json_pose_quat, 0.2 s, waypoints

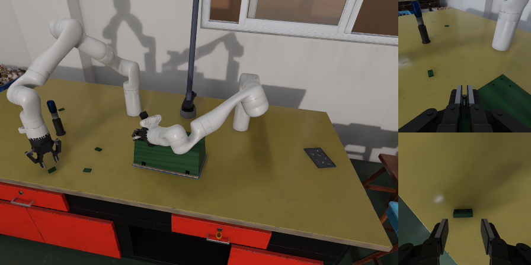R 628 -482 64, 0 0 -100, -86 50 0, 45. L 464 -129 164, -56 -73 -40, -79 61 1, 6. Camera 1310 262 809, -81 -11 -58, -17 98 5
{"right": {"position": [0.628, -0.482, 0.064], "rotation": [0.001, -0.499, 0.867, -0.002], "gripper": 0.045}, "left": {"position": [0.464, -0.129, 0.164], "rotation": [0.494, 0.371, -0.749, 0.240], "gripper": 0.006}}

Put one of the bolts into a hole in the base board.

{"left": {"position": [0.464, -0.129, 0.162], "rotation": [0.514, 0.365, -0.736, 0.248], "gripper": 0.000}}
